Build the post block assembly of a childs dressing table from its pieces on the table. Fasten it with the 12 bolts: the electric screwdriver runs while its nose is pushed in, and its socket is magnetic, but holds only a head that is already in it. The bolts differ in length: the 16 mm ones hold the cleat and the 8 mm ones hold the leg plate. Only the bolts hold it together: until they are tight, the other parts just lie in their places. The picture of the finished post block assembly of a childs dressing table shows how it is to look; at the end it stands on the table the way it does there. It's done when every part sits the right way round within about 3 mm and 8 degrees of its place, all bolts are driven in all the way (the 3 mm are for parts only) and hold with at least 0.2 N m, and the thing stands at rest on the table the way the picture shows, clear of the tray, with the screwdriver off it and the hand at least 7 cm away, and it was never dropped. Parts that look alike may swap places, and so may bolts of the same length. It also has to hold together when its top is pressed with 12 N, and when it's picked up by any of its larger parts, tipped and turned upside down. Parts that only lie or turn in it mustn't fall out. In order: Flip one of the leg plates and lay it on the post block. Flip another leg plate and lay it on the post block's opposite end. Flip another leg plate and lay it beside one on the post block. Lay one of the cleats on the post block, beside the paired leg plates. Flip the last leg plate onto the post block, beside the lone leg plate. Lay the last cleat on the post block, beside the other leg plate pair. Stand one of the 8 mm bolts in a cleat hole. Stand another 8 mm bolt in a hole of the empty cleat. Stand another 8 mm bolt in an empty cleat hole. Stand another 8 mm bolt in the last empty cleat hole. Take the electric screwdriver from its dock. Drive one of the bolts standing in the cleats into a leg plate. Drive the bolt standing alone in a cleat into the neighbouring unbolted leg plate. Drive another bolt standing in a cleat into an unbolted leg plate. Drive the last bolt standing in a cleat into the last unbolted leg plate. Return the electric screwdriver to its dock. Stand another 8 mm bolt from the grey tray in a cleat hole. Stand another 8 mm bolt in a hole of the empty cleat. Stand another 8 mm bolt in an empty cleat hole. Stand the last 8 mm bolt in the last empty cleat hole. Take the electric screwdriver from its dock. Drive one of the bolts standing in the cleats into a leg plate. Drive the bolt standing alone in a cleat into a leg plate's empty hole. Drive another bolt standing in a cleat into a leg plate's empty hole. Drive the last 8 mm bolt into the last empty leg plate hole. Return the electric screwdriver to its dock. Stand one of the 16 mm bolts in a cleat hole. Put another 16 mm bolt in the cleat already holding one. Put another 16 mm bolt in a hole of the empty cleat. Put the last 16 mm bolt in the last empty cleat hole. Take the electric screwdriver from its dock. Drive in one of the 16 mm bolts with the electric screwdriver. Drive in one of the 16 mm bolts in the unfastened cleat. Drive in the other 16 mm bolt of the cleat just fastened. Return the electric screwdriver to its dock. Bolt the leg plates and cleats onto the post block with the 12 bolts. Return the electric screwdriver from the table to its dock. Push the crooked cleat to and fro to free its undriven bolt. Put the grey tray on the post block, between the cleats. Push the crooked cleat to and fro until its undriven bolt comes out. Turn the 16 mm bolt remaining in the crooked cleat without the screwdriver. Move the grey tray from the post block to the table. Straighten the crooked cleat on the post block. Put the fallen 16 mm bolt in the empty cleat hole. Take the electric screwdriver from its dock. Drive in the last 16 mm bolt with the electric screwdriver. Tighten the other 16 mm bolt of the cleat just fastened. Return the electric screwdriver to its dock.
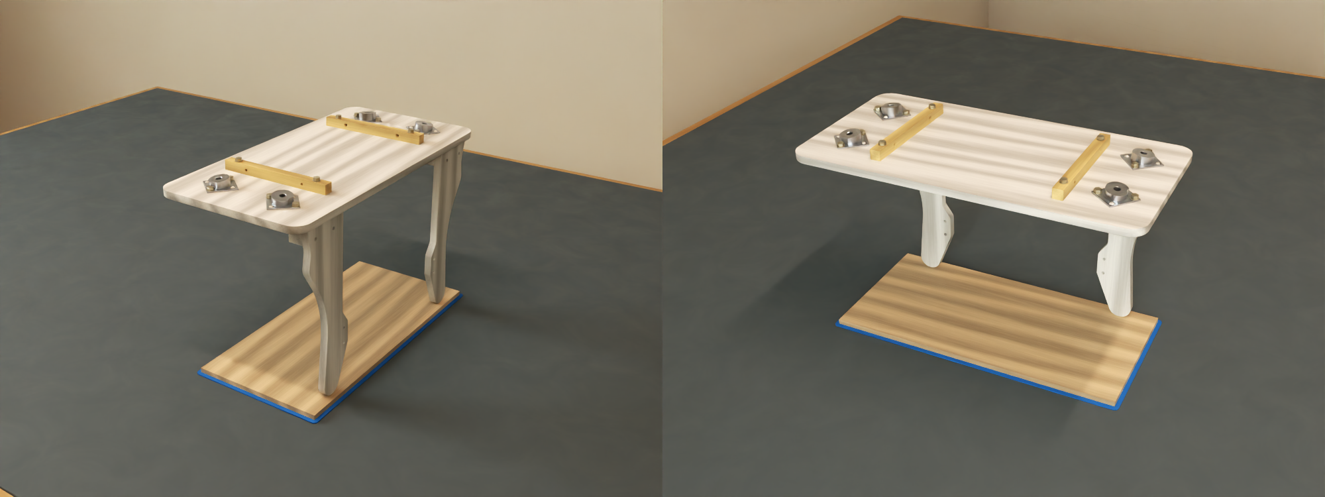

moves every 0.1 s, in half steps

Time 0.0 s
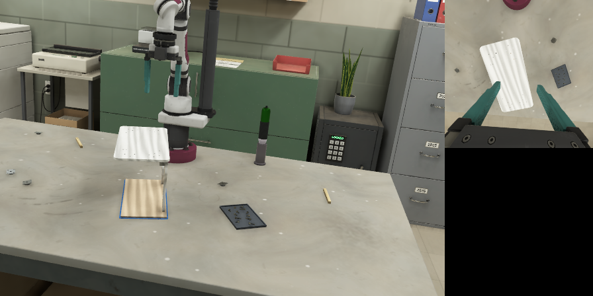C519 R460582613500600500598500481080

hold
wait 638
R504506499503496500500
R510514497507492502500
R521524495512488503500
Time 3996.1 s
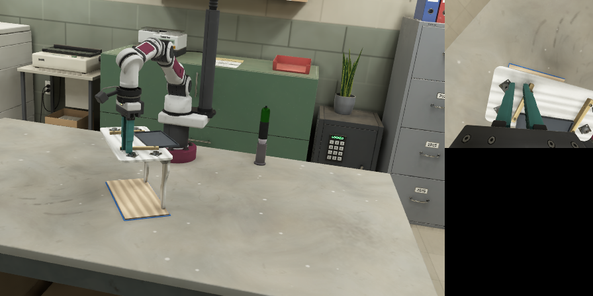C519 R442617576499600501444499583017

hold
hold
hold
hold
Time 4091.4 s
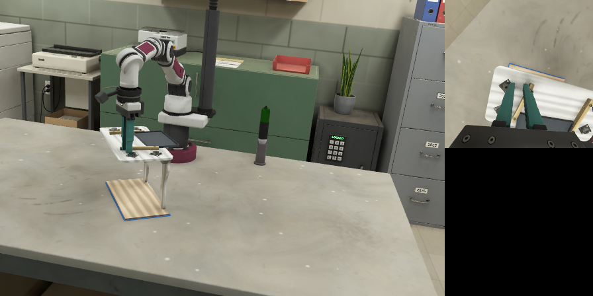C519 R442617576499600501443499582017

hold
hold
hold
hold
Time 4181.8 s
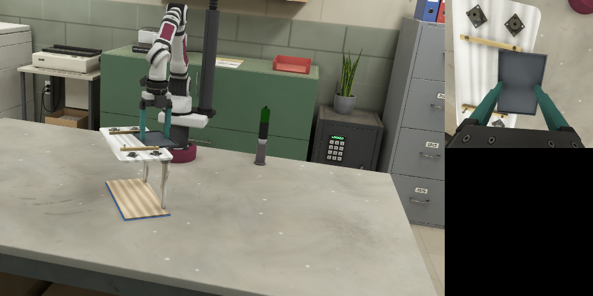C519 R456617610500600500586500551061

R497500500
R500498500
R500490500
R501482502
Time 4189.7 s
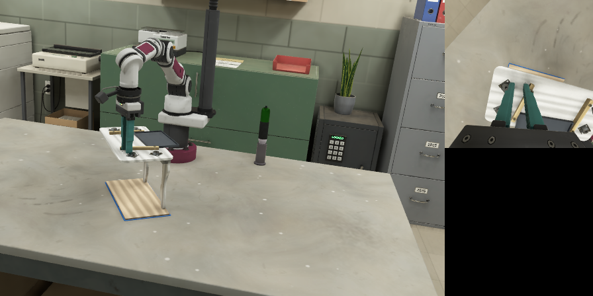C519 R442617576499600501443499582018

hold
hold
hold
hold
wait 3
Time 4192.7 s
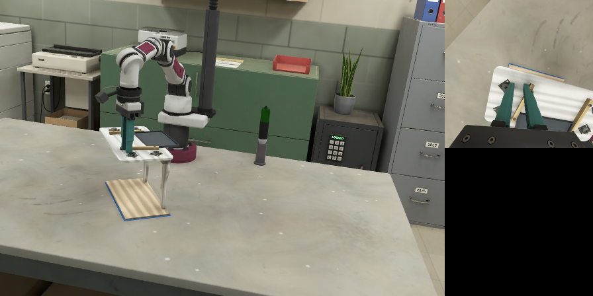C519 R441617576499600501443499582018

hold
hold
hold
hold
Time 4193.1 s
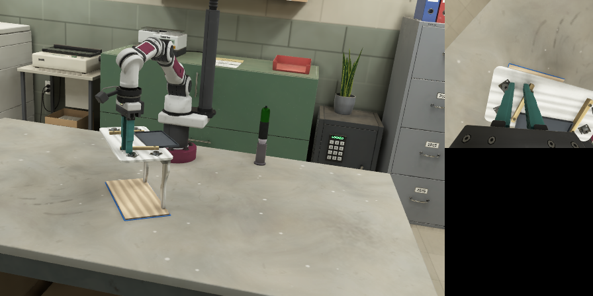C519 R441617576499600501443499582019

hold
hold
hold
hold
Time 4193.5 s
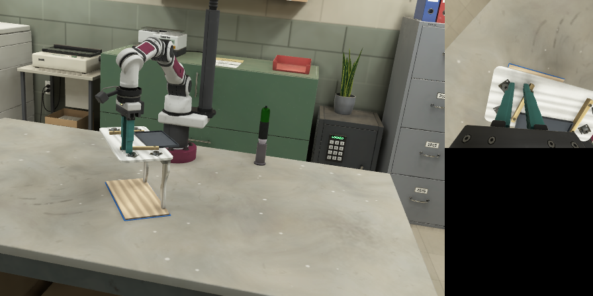C519 R441617576499600501443499582019

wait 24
R501502502500498500491
hold
hold
hold
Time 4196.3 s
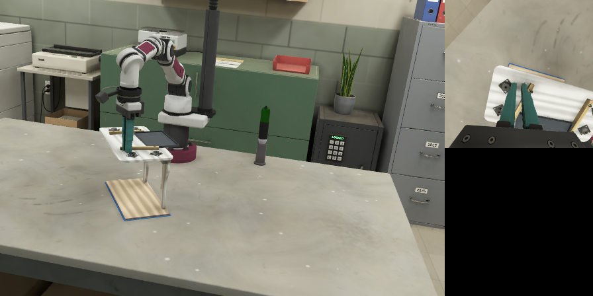C519 R442617577499600500442499582009

hold
R500496500
R498486501
R499478498
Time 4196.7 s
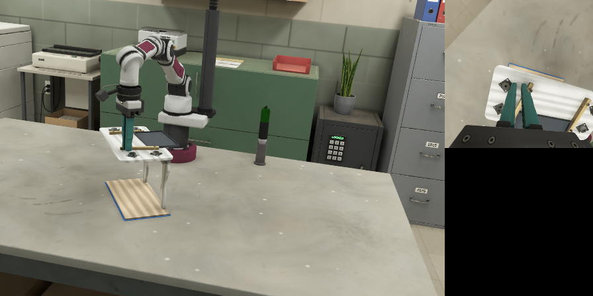C519 R441615577499600501442499581009

R499478498
R500484500500512500500
R500492500500530500500
R505498496500532500500
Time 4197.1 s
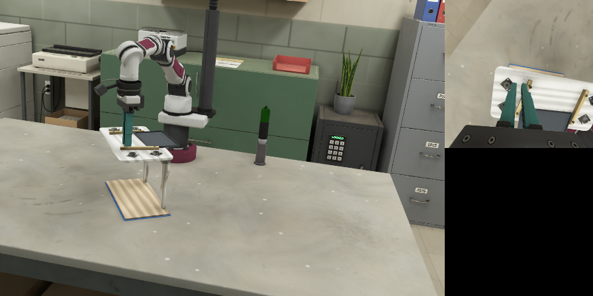C519 R441612576499600501453499588009

R511500492500516500540
R513500490500504500540
R506502495500500500540
R502500499500500500540
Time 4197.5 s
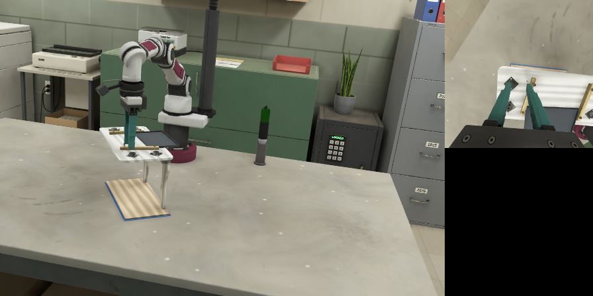C519 R443613575499600501457499590039

R500500500500500500540
R500500500500500500533
hold
hold
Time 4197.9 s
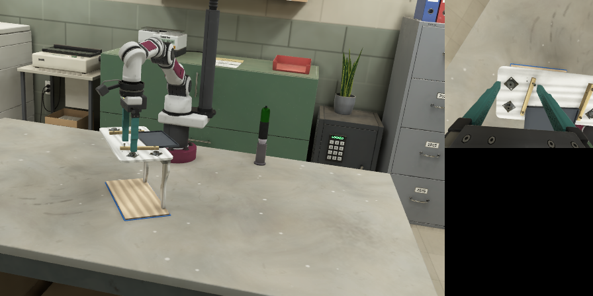C519 R443613575499600501457499590079

hold
R500506500
R500514500
R500520500
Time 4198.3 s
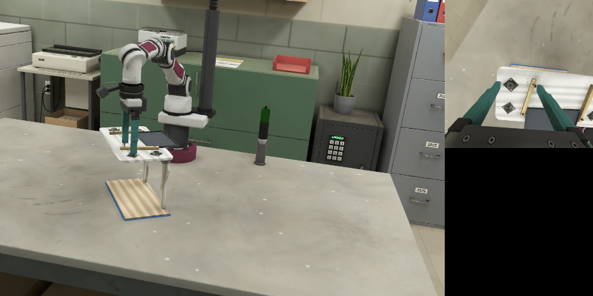C519 R443614575499600501457499590080

R500520500
R500516500
R500510500
R500506500
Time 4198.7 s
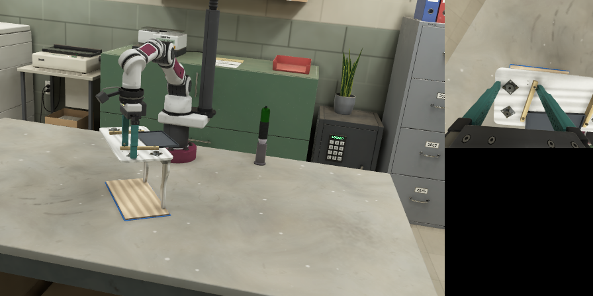C519 R443617575499600501457499590080

hold
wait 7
R500500500500500500492
hold
hold
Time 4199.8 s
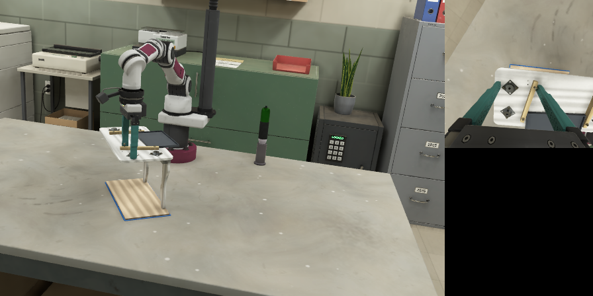C519 R443618575499600501457499590079

hold
R500500500500500500482
R502500499
R498502501
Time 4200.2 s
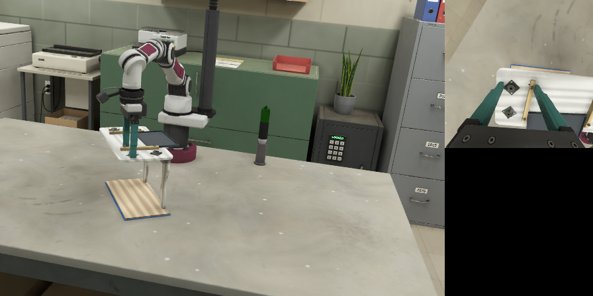C519 R444617575499600500457500590065

R500502500
R500500500
R500500497
hold
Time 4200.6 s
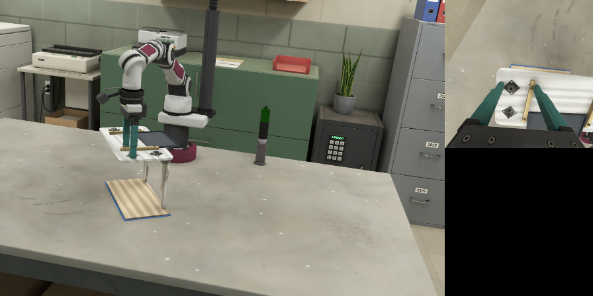C519 R444618574499600500457499590065

hold
hold
hold
hold
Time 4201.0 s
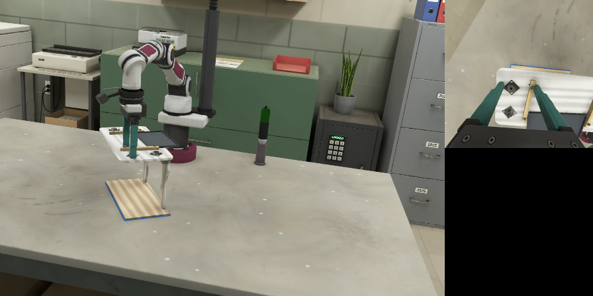C519 R444618574500600501458499591065

hold
hold
hold
hold
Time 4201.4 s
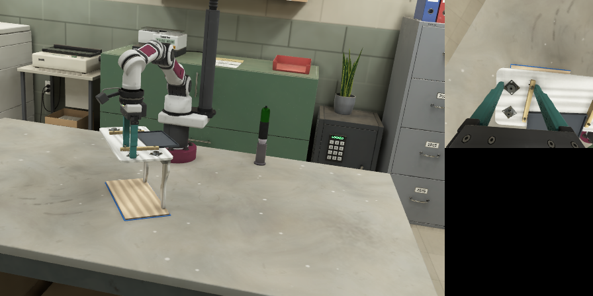C519 R444618574500600501458499591065

hold
hold
R500500497501498502514
R500500497501498502511
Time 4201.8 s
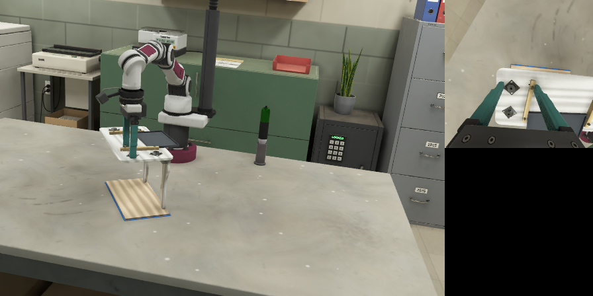C519 R444618574500600501458499591065

hold
hold
R500502500500498500500
R500494500
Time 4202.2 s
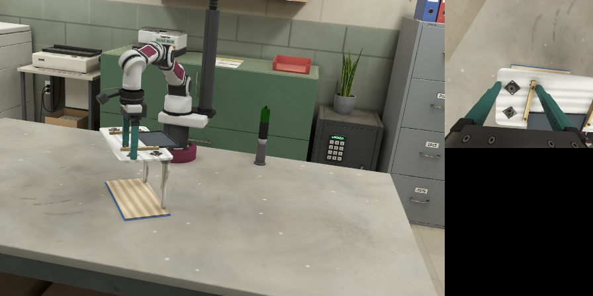C519 R444618574499600501457499590076

R500482500
R500476500
R500476500500502500500
R500484500500532500500
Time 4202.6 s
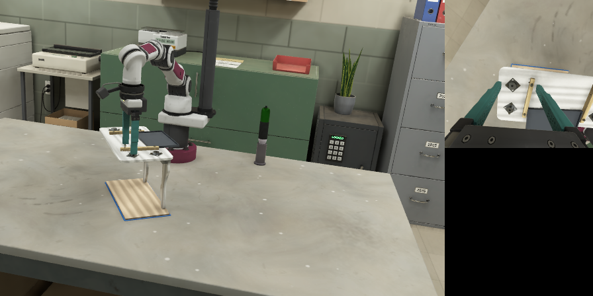C519 R444613574499600501457499590076

R500494500500576500484
R500498500500604500500
R500500500500612500500
R500500500500612500500
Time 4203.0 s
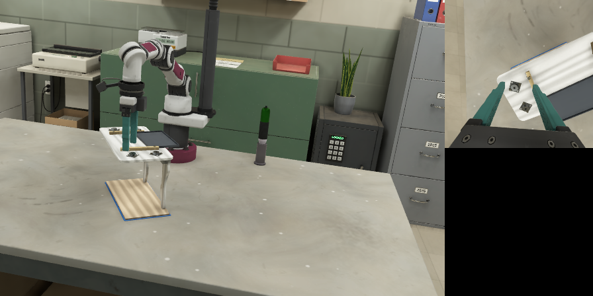C519 R444613574499600501521500598060

R501500502500610500500
R508500521500584500500
R519500548502548499500
R527500570502526499500
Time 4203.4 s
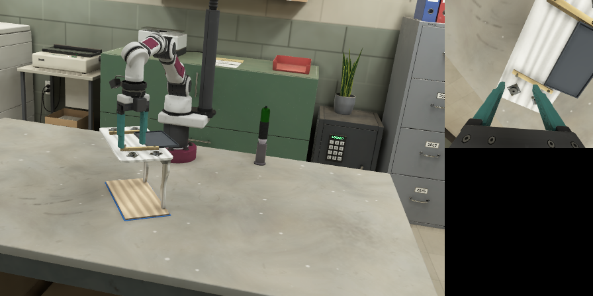C519 R445613579500600500573500569060

R532500581500520500500
R535498584500520500500
R535496584502522499500
R534496582504522499500
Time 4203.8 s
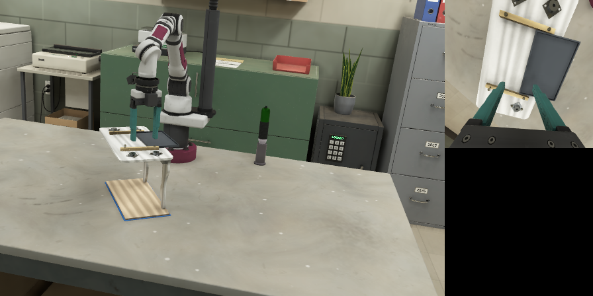C519 R451613593500600499581501558060

R534498587504520499500
R529500576503518500500
R517500542
R505502514
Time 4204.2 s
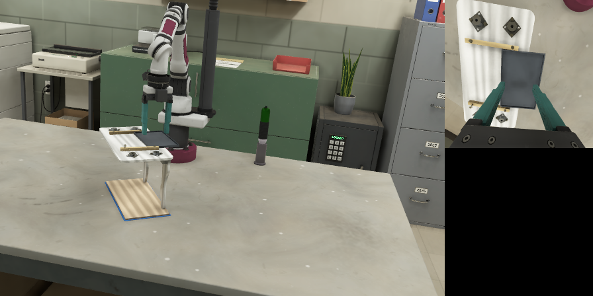C519 R457613610499600499589501546060

R501512502
R501518502
R500518500
R500514500
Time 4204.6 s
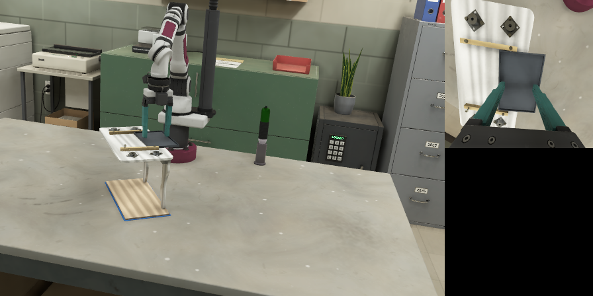C519 R457615610500600500589500546060

R500510500
R500508500
hold
hold
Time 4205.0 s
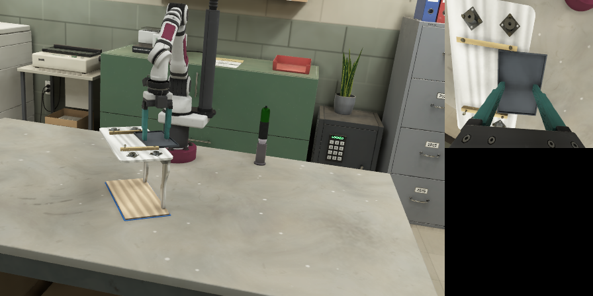C519 R457617610500600501589500546060

hold
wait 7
R501500502500500500520
hold
hold
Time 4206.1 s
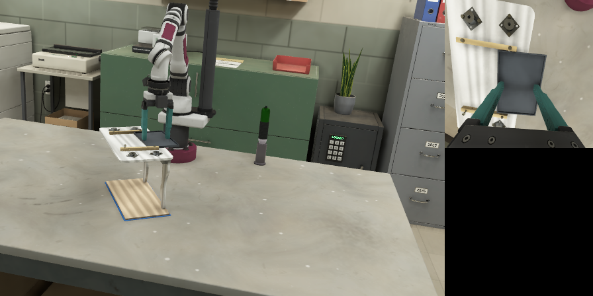C519 R458617610500600500589500546068

hold
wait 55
R499500498
R498500497500496500500
R496500498500494500500
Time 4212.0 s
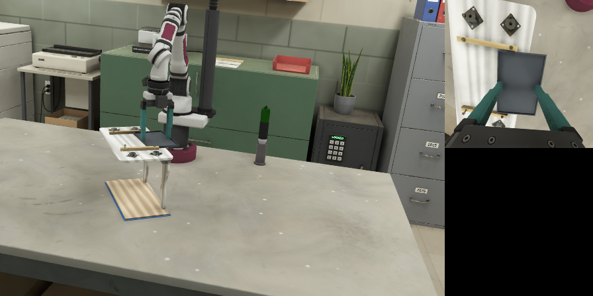C519 R457617610500600500588500548070

R494500499500492500500
R493500500500492500500
R493498500500490500500
R493498500500490500500
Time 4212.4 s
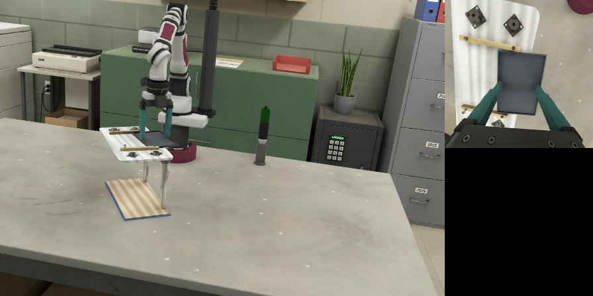C519 R457617610500600500587500550070

hold
hold
hold
hold
hold
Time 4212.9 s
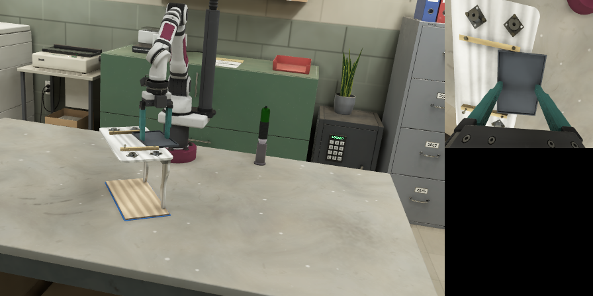C519 R457617610500600500587500550070

hold
hold
hold
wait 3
R494500499500492500489
